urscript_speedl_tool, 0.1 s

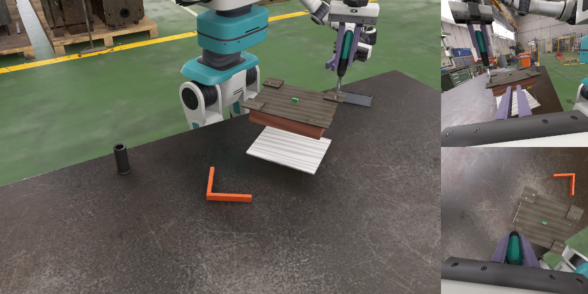R 367 479 1086, -1 100 -4, -97 0 26, 27. L 392 582 1276, -69 14 -71, -72 0 69, 13. Base. Camera 802, 0 59 81, 100 0 0

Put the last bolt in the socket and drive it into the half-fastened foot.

speedl(in_tool([0.003, 0.012, 0.001, -0.09, 0.00, 2.03]), a=5) # right
rq_move(255) # right
speedl(in_tool([0.000, 0.000, 0.000, 0.00, 0.00, 0.00]), a=5) # left
rq_move(230) # left
set_base([0.000, 0.000, 0.00])
